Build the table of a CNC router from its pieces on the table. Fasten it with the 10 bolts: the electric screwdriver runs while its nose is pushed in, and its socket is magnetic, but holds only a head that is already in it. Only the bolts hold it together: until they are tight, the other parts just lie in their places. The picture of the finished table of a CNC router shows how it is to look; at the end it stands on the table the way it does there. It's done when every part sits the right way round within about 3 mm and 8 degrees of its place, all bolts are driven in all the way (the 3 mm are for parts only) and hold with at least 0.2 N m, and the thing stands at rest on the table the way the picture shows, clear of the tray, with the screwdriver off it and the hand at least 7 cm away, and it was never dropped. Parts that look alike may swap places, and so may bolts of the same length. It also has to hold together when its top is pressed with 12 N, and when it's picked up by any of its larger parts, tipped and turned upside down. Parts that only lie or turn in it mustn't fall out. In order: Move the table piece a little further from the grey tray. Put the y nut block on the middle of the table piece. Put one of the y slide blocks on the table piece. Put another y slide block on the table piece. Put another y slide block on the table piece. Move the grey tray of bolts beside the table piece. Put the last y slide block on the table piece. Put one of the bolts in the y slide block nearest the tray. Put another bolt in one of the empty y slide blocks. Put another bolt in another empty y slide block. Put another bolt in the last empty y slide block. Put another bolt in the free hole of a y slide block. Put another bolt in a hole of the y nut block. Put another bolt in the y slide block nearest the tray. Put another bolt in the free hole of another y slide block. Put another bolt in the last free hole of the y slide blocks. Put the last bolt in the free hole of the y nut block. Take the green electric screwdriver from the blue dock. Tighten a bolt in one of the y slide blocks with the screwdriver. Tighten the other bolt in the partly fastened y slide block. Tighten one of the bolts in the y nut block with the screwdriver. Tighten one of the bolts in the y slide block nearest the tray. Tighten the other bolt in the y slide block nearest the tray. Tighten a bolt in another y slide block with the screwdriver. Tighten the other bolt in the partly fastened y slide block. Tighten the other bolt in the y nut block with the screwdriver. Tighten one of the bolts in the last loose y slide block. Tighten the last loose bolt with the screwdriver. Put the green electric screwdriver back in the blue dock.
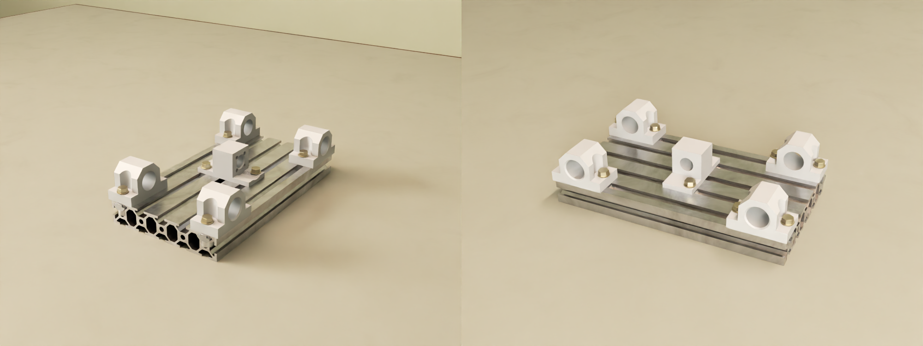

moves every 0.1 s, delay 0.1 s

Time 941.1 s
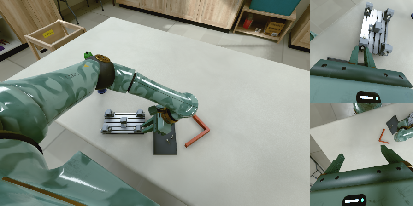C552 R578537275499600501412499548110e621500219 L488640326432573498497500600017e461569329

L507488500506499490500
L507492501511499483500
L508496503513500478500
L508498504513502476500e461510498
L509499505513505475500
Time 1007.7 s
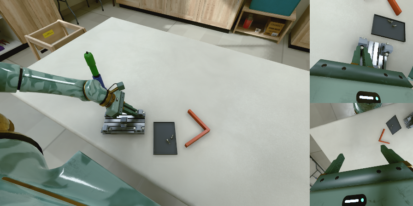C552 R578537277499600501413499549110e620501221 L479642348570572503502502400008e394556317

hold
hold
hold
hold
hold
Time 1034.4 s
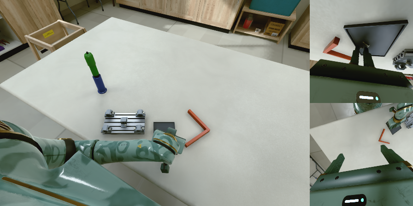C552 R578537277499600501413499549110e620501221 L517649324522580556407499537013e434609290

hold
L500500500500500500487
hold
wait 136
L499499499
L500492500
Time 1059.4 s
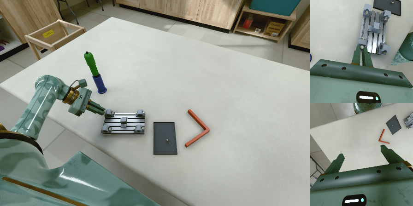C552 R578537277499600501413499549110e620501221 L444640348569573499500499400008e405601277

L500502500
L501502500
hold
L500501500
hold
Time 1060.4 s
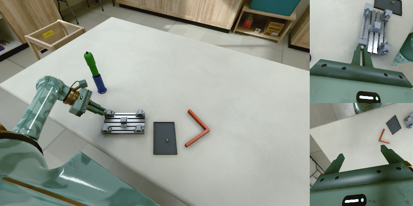C552 R578537277499600501413499549110e620501221 L444641348569572499500499400008e405601277

hold
hold
hold
L500501500
hold
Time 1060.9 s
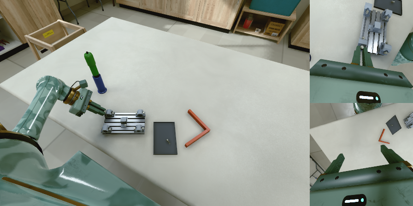C552 R578537277499600501413499549110e620501221 L444641348569573499500499400008e405601277

L500502499
L500503500
L500504500
L500500500
hold
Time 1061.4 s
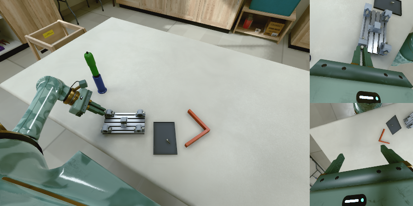C552 R578537277499600501413499549110e620501221 L444641348570572499500499400008e405601277

hold
hold
hold
hold
hold
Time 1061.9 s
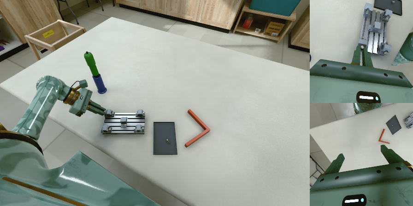C552 R578537277499600501413499549110e620501221 L444641348569572499500499400008e405601277

hold
hold
hold
hold
hold
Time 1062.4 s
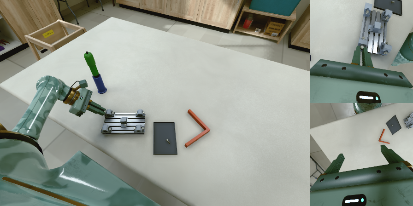C552 R578537277499600501413499549110e620501221 L444641348569572499500499400008e405601277

hold
hold
hold
hold
hold
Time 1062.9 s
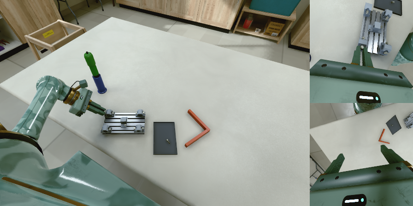C552 R578537277499600501413499549110e620501221 L444641348569572499500499400008e405601277

hold
hold
hold
hold
hold
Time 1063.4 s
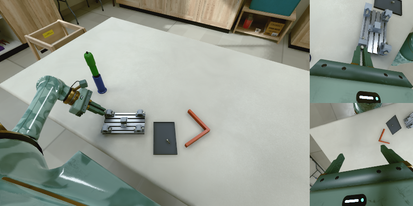C552 R578537277499600501413499549110e620501221 L444641348569572499500499400008e405601277

hold
hold
hold
hold
hold
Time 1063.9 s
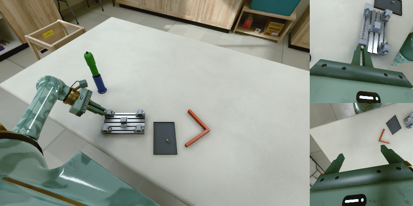C552 R578537277499600501413499549110e620501221 L444641348569572499500499400008e405601277

hold
hold
hold
hold
hold
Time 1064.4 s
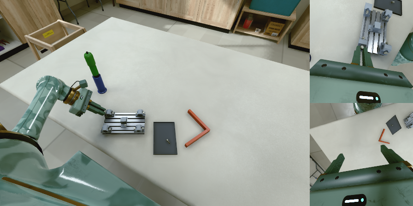C552 R578537277499600501413499549110e620501221 L444641348569572499500499400008e405601277

hold
hold
hold
hold
hold
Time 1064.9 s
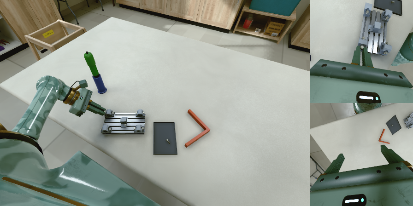C552 R578537277499600501413499549110e620501221 L444641348569572499500499400008e405601277

hold
hold
hold
hold
hold
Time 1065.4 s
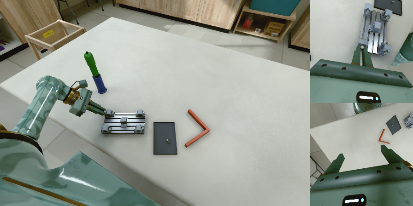C552 R578537277499600501413499549110e620501221 L444641348569572499500499400008e405601277

hold
hold
hold
hold
hold
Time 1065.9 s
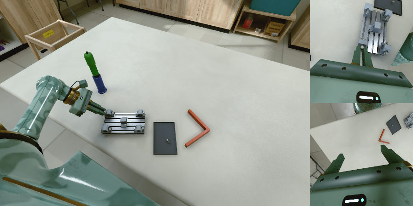C552 R578537277499600501413499549110e620501221 L444641348569572499500499400008e405601277

hold
hold
hold
hold
hold
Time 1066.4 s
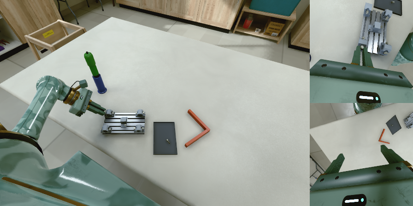C552 R578537277499600501413499549110e620501221 L444641348569572499500499400008e405601277

hold
hold
hold
hold
hold
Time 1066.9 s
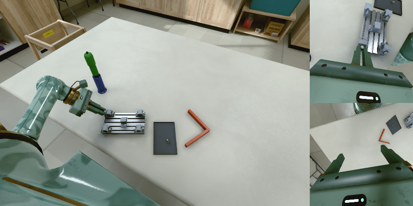C552 R578537277499600501413499549110e620501221 L444641348569572499500499400008e405601277

hold
hold
hold
hold
hold
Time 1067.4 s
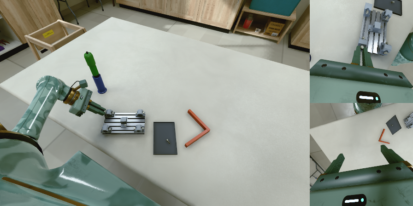C552 R578537277499600501413499549110e620501221 L444641348569572499500499400008e405601277

hold
hold
hold
hold
hold
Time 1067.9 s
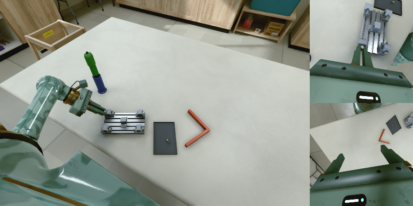C552 R578537277499600501413499549110e620501221 L444641348569572499500499400008e405601277

hold
hold
hold
hold
hold
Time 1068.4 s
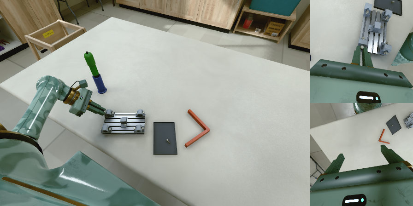C552 R578537277499600501413499549110e620501221 L444641348569572499500499400008e405601277

hold
hold
hold
hold
hold
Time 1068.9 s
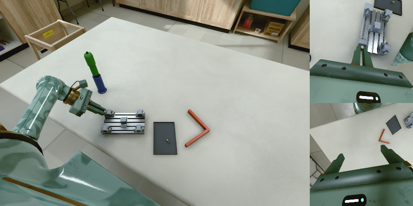C552 R578537277499600501413499549110e620501221 L444641348569572499500499400008e405601277

hold
hold
hold
hold
hold
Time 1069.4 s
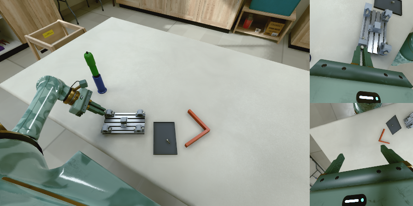C552 R578537277499600501413499549110e620501221 L444641348569572499500499400008e405601277

hold
hold
hold
L499499499
hold
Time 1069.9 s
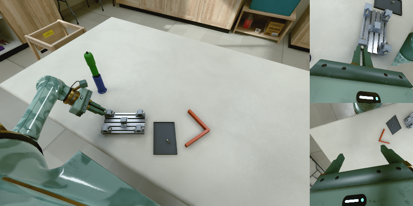C552 R578537277499600501413499549110e620501221 L444641348569572499500499400008e405601277

hold
L500499499
hold
L499500500
L500501501
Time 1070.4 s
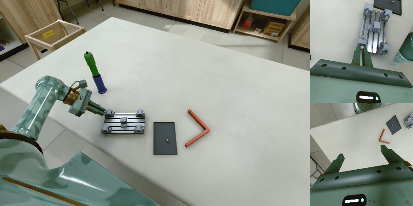C552 R578537277499600501413499549110e620501221 L443640348569572499500499400008e405601276

L500500501
L499500500
hold
L499500499
L500500498
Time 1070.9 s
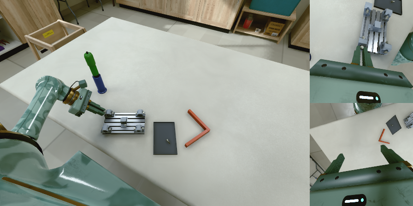C552 R578537277499600501413499549110e620501221 L443641348569572499500499400008e405601277

L501500499
hold
hold
hold
L500500501
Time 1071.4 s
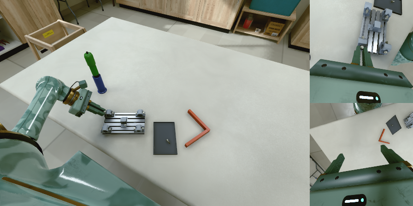C552 R578537277499600501413499549110e620501221 L443641348569572499500499400008e405601277

hold
L500501500
L500501499
L500501499
L500501499
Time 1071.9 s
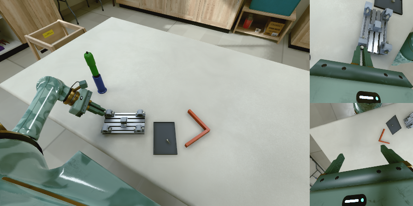C552 R578537277499600501413499549110e620501221 L443641348569572499500499400008e405601277

L500502499
L501502499
L501502499
L500502499
L499502500
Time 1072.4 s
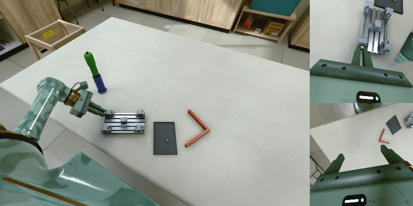C552 R578537277499600501413499549110e620501221 L444642348569572499500499400008e406601276

hold
hold
hold
hold
hold
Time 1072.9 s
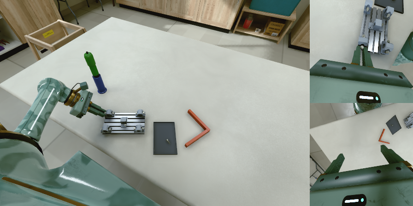C552 R578537277499600501413499549110e620501221 L444643348569572499500499400008e406602276

hold
hold
hold
hold
hold
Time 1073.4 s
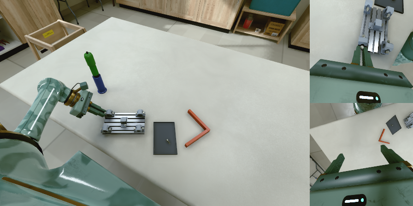C552 R578537277499600501413499549110e620501221 L444643348569572499500499400008e406602277

hold
hold
hold
hold
hold
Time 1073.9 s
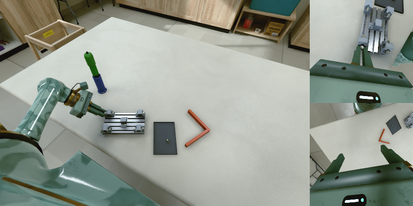C552 R578537277499600501413499549110e620501221 L444643348569572499500499400008e406602277

hold
hold
hold
hold
hold
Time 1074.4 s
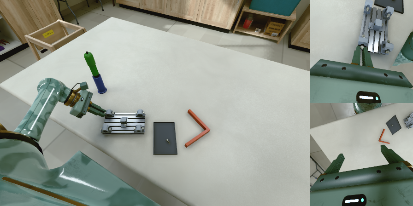C552 R578537277499600501413499549110e620501221 L444643348569572499500499400008e406602276

hold
hold
hold
hold
hold
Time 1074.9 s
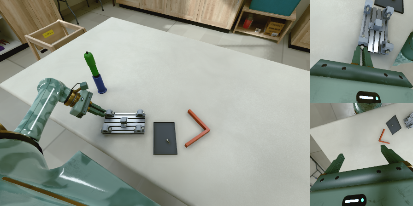C552 R578537277499600501413499549110e620501221 L444643348569572499500499400008e406602277

hold
hold
hold
hold
hold
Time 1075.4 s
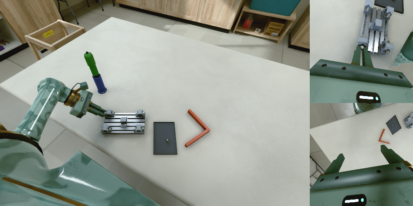C552 R578537277499600501413499549110e620501221 L444643348569572499500499400008e406602277

hold
hold
hold
hold
hold
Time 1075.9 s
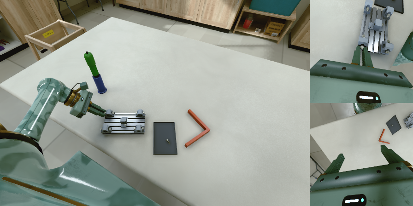C552 R578537277499600501413499549110e620501221 L444643348569572499500499400008e406602277

hold
hold
hold
hold
hold
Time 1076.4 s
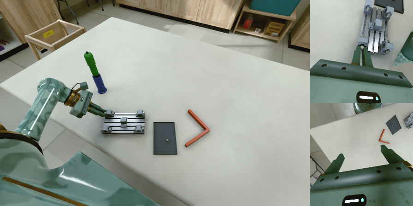C552 R578537277499600501413499549110e620501221 L444643348569572499500499400008e406602276

hold
hold
hold
hold
hold
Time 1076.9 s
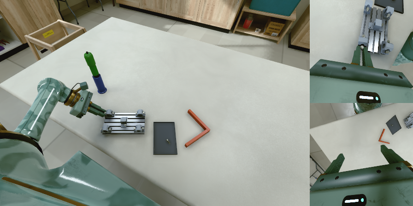C552 R578537277499600501413499549110e620501221 L444643348569572499500499400008e406602277

hold
hold
hold
hold
hold
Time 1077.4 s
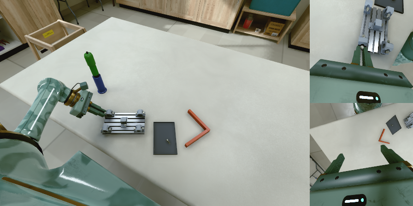C552 R578537277499600501413499549110e620501221 L444643348569572499500499400008e406602277

hold
hold
hold
hold
hold
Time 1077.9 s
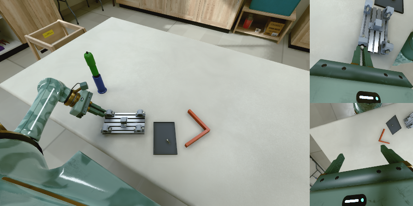C552 R578537277499600501413499549110e620501221 L444643348569572499500499400008e406602276

hold
hold
hold
hold
hold
